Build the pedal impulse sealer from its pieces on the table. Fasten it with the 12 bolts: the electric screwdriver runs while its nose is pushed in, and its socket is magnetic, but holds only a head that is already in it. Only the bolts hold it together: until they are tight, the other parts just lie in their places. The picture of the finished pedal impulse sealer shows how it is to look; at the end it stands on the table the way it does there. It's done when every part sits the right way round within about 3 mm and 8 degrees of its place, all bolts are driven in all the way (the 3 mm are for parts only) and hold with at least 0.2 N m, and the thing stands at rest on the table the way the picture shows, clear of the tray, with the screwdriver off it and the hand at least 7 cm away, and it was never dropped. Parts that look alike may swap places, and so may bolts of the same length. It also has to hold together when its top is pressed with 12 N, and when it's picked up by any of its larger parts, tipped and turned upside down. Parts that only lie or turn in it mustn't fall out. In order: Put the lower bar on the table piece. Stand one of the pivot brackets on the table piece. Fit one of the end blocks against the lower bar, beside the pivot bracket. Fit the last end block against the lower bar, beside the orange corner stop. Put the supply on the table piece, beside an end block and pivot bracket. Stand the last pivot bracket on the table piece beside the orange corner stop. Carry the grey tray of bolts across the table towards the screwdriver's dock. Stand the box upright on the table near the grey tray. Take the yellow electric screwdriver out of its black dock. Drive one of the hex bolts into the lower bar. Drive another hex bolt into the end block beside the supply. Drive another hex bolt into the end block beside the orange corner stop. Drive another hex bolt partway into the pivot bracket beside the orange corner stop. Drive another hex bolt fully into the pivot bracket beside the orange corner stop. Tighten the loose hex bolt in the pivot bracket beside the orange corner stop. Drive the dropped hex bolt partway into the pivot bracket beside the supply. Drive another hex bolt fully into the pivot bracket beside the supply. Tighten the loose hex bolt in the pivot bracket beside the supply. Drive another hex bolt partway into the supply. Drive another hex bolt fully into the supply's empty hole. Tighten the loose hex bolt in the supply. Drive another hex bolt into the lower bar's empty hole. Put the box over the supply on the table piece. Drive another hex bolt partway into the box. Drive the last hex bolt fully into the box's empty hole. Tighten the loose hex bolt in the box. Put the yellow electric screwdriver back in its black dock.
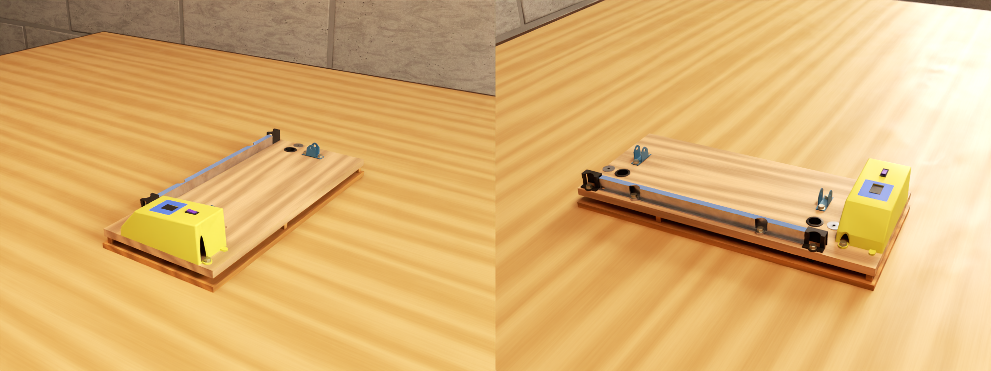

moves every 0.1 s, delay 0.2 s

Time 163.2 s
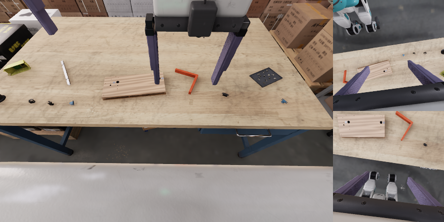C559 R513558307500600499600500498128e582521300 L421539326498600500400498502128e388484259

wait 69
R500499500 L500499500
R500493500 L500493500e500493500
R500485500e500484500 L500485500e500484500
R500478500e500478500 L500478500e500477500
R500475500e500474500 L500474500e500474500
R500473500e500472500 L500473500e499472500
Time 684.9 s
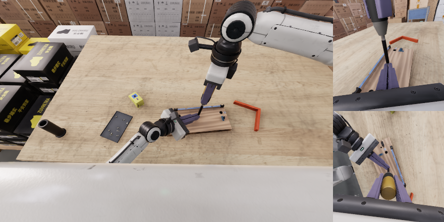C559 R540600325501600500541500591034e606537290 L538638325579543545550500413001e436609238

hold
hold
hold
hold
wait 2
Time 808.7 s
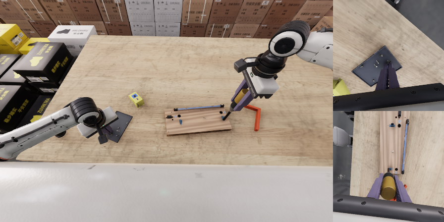C559 R571608323501600499502501600034e625538270 L433646310485598514423498436003e382576254

R500499498
R501499498
R502499500500500501500
R502499501 L500501499500500500504
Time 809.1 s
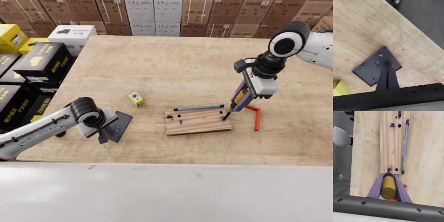C559 R571608322501600499502501600034e625538270 L433646310485598515423498436002e382576255

R500499502
R498499502
R498499500
R500499499
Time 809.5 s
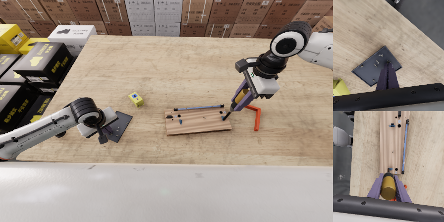C559 R572608323500600499502501600034e625538270 L433646310485598515423498436002e382576254

hold
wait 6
R500500499
hold
hold
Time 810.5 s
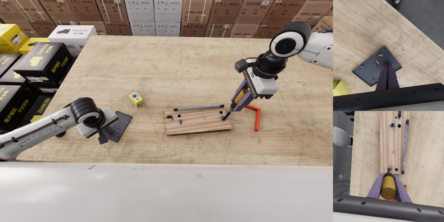C559 R572608322500600499502501600034e625538270 L433646310485598515423498436002e382576254

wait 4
R499496500
R499489500
R499488500
hold
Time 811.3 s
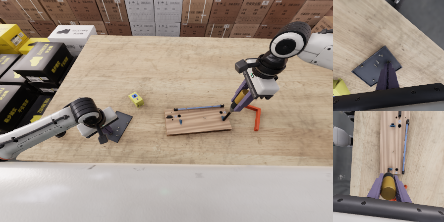C559 R572608322500600499502501600034e625538270 L433646310485598515423498436002e382576254

hold
hold
R500499500
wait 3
R500499500
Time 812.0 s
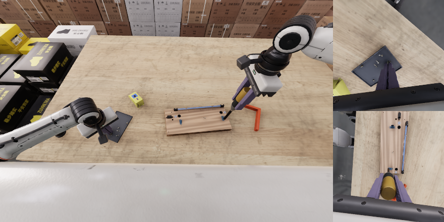C559 R572605322500600499502501600034e625538270 L433646310485598515423498436002e382576254

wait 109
R500498500 L500500500
R500496500 L500497500500500499500
R500493500 L504492501500498497500
R500489500 L514486501501495493500
R499485500500498500500 L525482502502491488500
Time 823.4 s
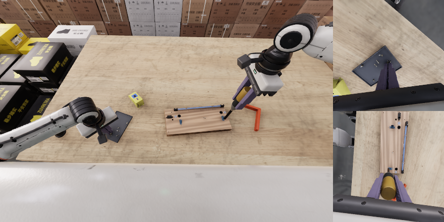C559 R572604322500600499502501600034e625537270 L434645310486598515423499436002e382576254

R497482500500494500500 L538481504502488483500
R494480500500490500500e497490504 L548484505501486479500
R491479499500485499500 L552489505500485479500e512514501
R487481499501481500500e495492508 L553493506500486480500
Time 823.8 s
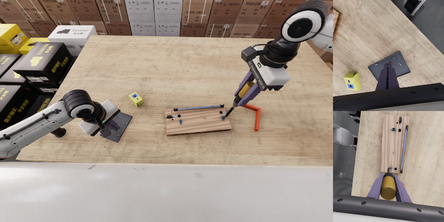C559 R571598322500600499496501600034e625536270 L447638312505599516435515425002e383577254

R486486499500480500500 L554496505499487480500
R484489499500480500500 L554496505498488481500
R482495498500479500500 L553498505497488482500
R482497499500479500500 L553499505497489483500
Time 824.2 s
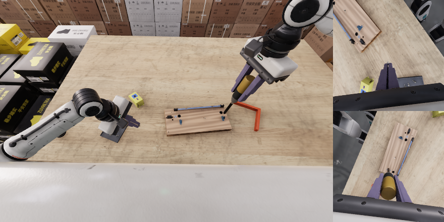C559 R565591322500600500468500595034e623532273 L471635314531593518460530413002e390585255

R481499499500480500500 L553499505496490483500
R481499498500480500500 L553498505495490482500
R481499498500480501500 L553497506495490482500e528518496
R481499498500480501500e490497510 L553497505494490481500
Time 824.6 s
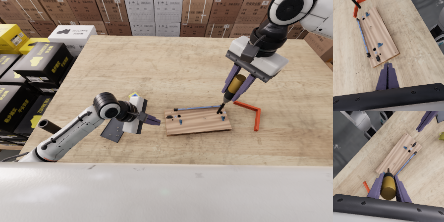C559 R557590321501600500439501579034e619532278 L494634316551584519484531406002e403595254

R481500498500479500500 L553497505493490480500
R482499499500479500500 L553498505492490479500
R484500499500480500500 L551500505490490478500
R485501499500480501500 L546502504490491478500
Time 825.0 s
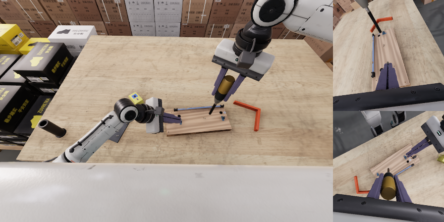C559 R548591321501600500417500556034e614532283 L518634318571568520507522403002e417602252

R487501499500480501500 L536505503491493481500
R490502499500483500500 L523507502494495486500e514505494
R493504499501487500500 L511508501497497493500
R496507499500492500500 L503508500499499497500
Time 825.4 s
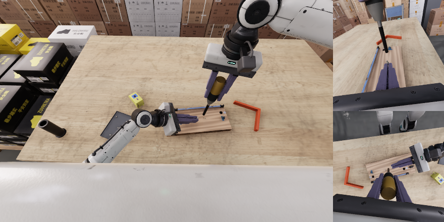C559 R542591321500600500404500528034e609533287 L536635320586547521522502403002e430607247

R498510500500497500500 L501505500
R499510500
R500507500500500500500
R500504500
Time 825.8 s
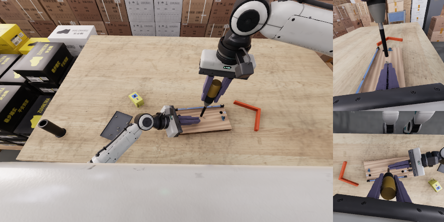C559 R540595320500600500402500518034e608534288 L538638320588543522524500403002e432607246

hold
hold
hold
hold
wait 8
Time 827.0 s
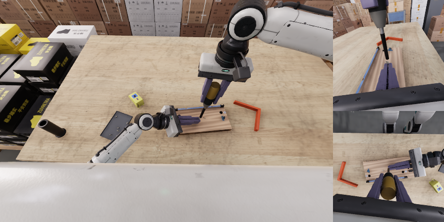C559 R540597320500600500402500518034e608535288 L538638320588543522524500403002e432607247

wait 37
R500502500
R500505500e500499500
R500506500
R499505501
R499505500
R500503500
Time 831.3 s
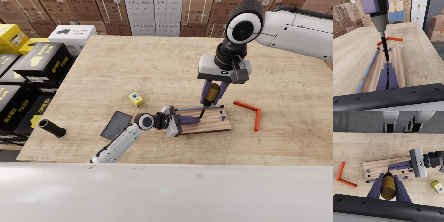C559 R540599320500600500402500518034e608536288 L538638320588543522524500403002e432607247

hold
hold
R500499500 L500499500500500500500
hold
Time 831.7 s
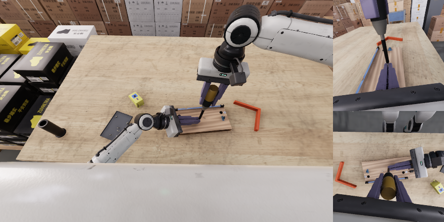C559 R540600321500600500402500518034e608536288 L538638320588543522524500403002e432607247

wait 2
R500500500500503500500
R500500499500513500500
R500500499501522500500
R500500500500526500500
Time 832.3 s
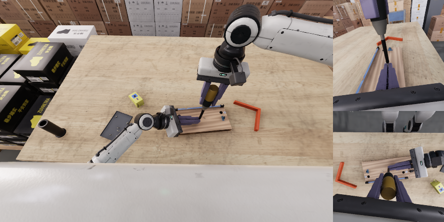C559 R540600321500600500402500520034e608536288 L538638320588543521524500403002e432607247

R500500500500526500500
R500500500500526500500
R500500500500523500500
R500500500500513500500e499497501
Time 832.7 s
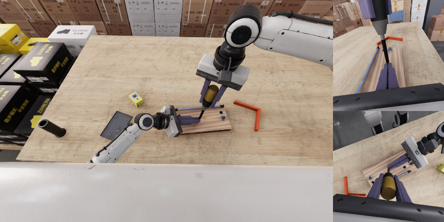C559 R540600320500600500416500554034e608537288 L538638320587543521524500403001e432607247

hold
hold
hold
hold
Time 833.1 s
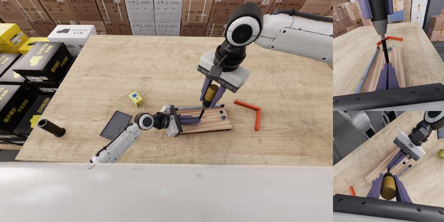C559 R540600320500600500430500571034e608536288 L538637320587543522524500403002e432607247

R500500500500508500500
R500500500500519500500
R500500500500525500500
R500500500500526500500
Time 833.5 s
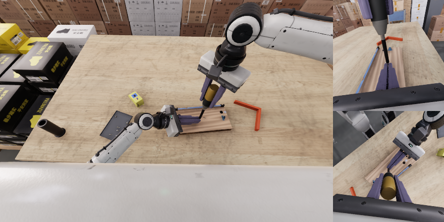C559 R540599320500600500433500574034e608536288 L538637320587543521524500403002e432607247

R500500500500526500500
R500500500500525500500
R500500500500518500500
hold
